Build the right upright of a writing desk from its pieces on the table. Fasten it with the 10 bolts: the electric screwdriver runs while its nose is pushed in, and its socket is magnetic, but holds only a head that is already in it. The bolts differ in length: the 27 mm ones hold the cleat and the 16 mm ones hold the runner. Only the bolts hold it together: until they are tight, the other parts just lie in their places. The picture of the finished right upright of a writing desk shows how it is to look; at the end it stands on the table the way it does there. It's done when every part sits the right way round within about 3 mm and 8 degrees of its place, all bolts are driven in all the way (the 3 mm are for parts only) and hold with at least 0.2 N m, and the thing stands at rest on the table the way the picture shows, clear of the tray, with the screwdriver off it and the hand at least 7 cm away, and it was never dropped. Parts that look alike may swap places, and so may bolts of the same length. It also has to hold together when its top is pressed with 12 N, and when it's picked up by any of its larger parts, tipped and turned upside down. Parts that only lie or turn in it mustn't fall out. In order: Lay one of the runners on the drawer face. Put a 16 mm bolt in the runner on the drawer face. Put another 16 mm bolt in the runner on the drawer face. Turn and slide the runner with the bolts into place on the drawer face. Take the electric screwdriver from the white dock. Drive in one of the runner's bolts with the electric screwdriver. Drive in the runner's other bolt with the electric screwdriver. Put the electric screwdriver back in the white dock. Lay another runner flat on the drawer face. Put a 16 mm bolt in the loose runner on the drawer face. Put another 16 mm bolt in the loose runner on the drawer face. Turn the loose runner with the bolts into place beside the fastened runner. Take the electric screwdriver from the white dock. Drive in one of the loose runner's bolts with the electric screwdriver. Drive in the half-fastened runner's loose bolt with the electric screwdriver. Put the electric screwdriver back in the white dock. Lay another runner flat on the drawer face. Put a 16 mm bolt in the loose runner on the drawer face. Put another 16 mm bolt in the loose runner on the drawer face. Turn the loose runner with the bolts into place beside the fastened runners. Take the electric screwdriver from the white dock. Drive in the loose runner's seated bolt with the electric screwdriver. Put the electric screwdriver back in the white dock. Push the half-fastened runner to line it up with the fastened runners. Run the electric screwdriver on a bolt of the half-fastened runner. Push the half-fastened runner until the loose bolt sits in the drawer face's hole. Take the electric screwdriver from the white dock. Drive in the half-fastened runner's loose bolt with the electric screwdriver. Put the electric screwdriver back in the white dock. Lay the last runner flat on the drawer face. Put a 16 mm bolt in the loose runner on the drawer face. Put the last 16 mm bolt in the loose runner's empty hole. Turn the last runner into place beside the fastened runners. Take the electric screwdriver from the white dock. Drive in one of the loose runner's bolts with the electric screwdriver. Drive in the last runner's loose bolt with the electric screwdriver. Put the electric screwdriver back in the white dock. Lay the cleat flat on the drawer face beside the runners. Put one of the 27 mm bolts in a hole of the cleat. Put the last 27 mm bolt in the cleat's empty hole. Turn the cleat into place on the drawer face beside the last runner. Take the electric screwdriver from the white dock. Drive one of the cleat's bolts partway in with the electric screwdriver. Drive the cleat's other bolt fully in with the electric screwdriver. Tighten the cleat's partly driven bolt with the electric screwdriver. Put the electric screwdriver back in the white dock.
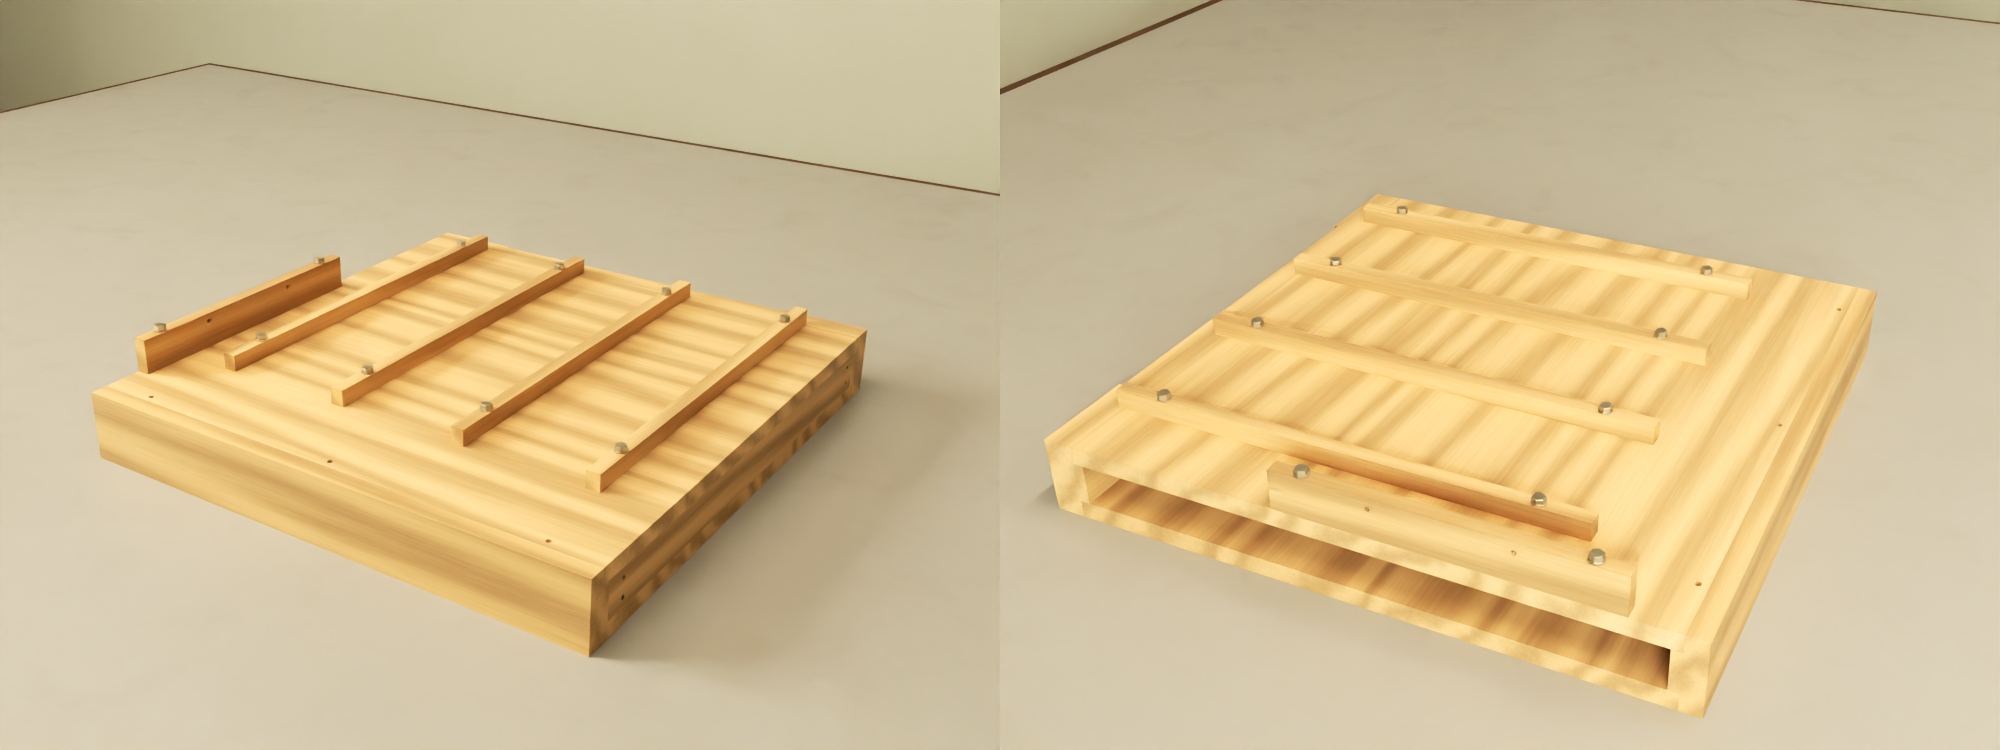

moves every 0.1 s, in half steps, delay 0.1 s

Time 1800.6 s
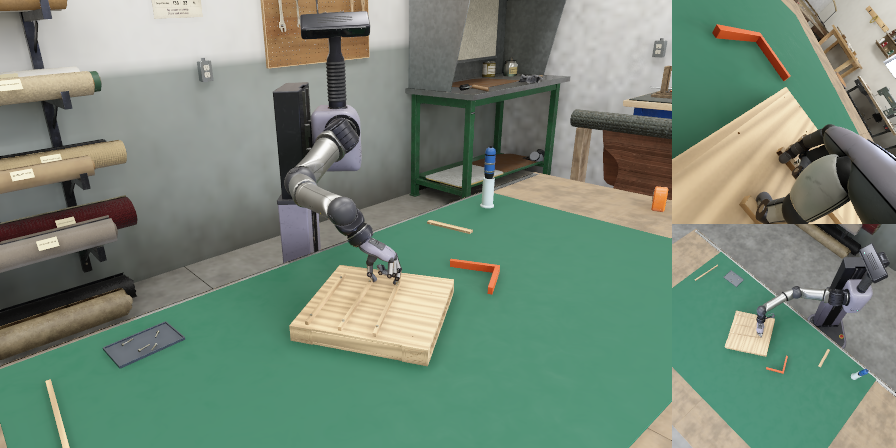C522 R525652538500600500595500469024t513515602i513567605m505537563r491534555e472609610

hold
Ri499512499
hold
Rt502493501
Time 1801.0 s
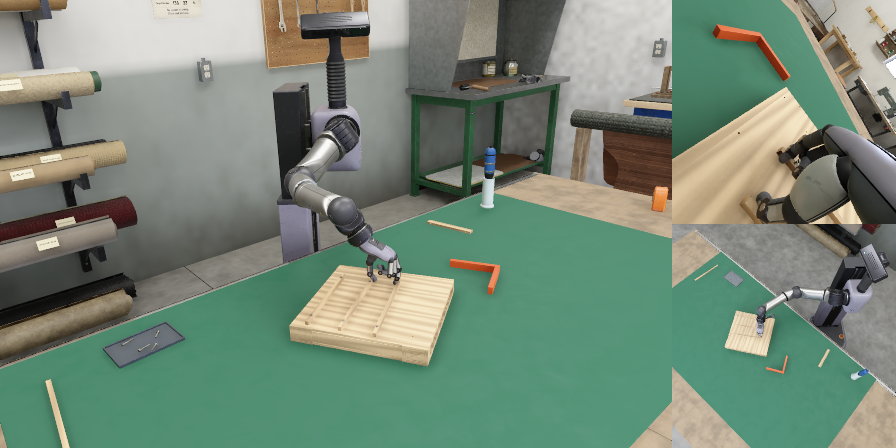C522 R525652538500600500595500469024t513515602i512567605m505537563r491534555e472609610

Ri499511500
hold
Ri499510500
hold
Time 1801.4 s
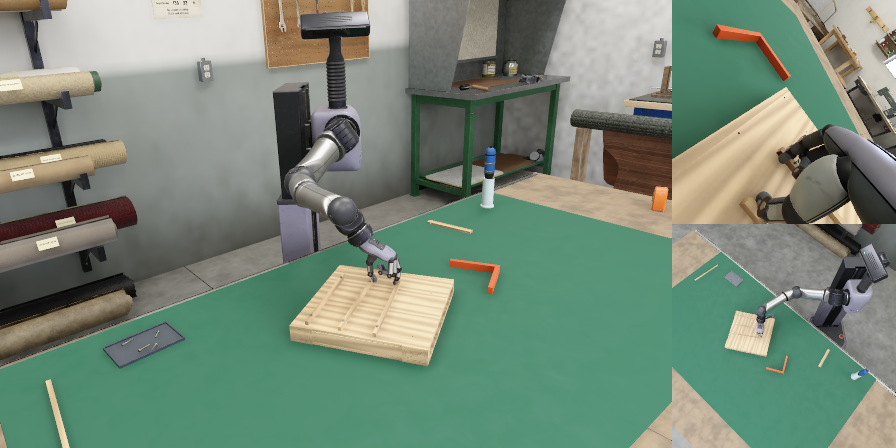C522 R525652538500600500595500469024t513515602i512567606m505537563r491534555e472609610

hold
Rt502494501i499509499
hold
hold
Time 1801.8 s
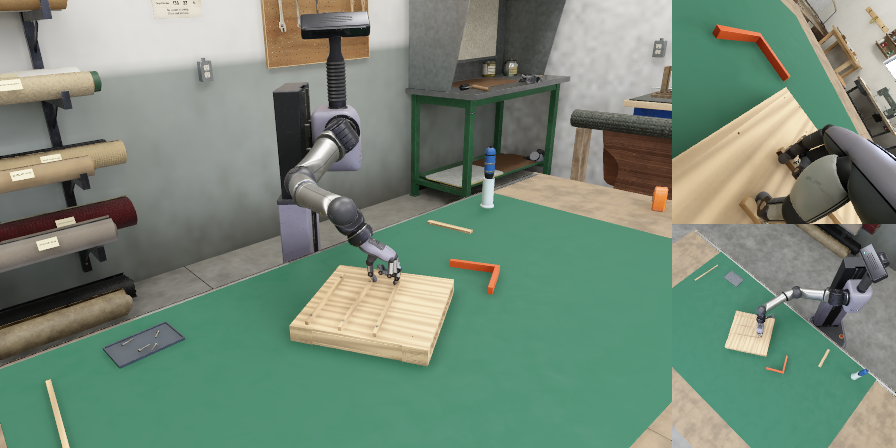C522 R525652538500600500595500469024t513515602i512567606m505537563r491534555e472609610

Rt502494501
Ri500508500
hold
hold
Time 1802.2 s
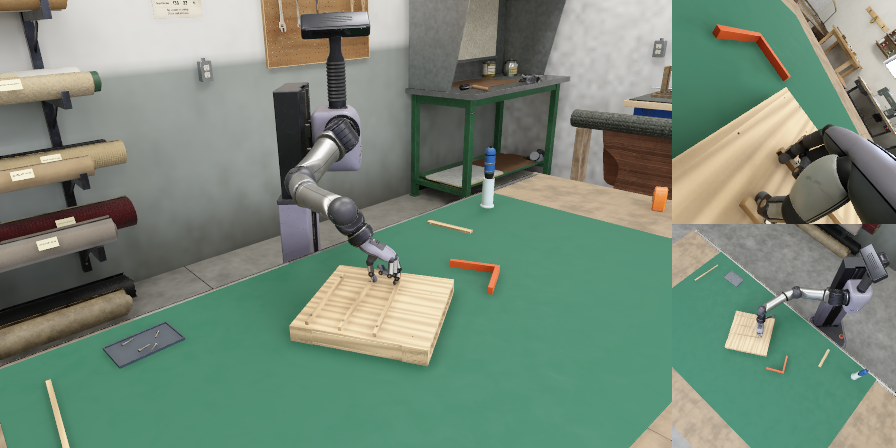C522 R525652538500600500595500469024t513515603i512567605m505537563r491534555e472609610

hold
Rt501493502i499507500
hold
hold
hold
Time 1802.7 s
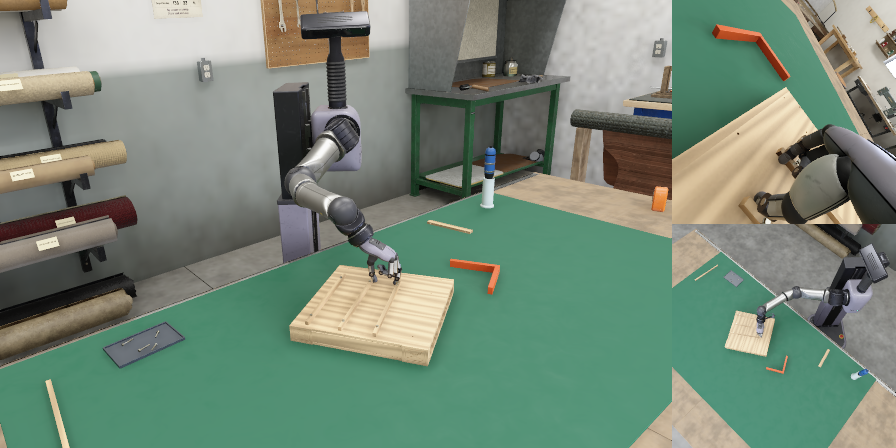C522 R525652538500600500595500469024t513515605i512566605m505537563r491534555e472609610

Rt501492501i500507500
hold
Rt500491500
hold
Ri500507500
Rt500491500
hold
Rt499490500
hold
Ri500506499
Rt499489499
hold
hold
Ri499507501
Rt498489500
Rt498490500
hold
Ri500508500
hold
hold
hold
Rt499491500
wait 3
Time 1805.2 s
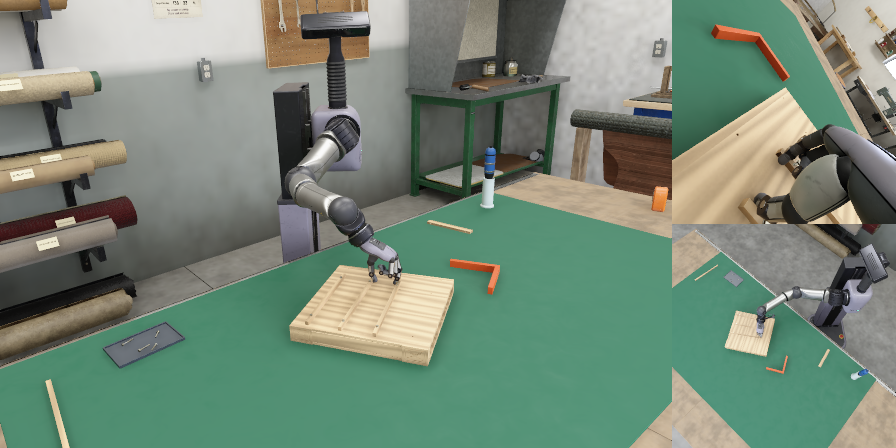C522 R525652538500600500595500469024t513514604i512565605m505537563r491534555e472609610

hold
hold
Rt498491501
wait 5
Rt498490500
hold
hold
hold
hold
Rt498489500
hold
hold
hold
Ri501508501
Rt498488500
hold
Ri500508500
hold
Ri500509499
Rt497488499
hold
hold
Ri499509500
hold
hold
Rt498489500
hold
hold
Rt498489500i500510500
hold
hold
Rt498489500
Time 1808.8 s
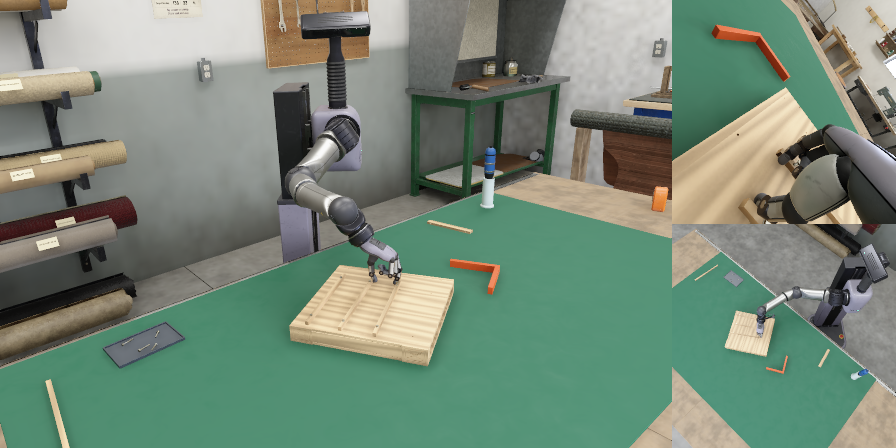C522 R525652538500600500595500469024t513515604i513565605m505537563r491534555e472609610

hold
hold
hold
Ri499510500
hold
hold
hold
hold
hold
Rt498488500
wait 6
Rt498487500
Rt499486500
Rt499485500i500512499
hold
R500502502t499484499
Ri499514499
R500502502
hold
Ri499515500
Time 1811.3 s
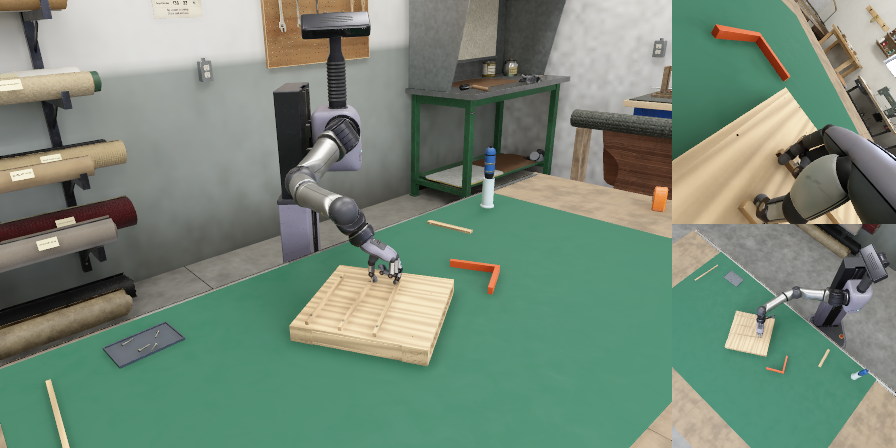C522 R525652538500600500595500469024t513514604i513564605m505537563r491534555e472609610

Ri499516500
Rt499485500
Ri499517499
Rt500486499
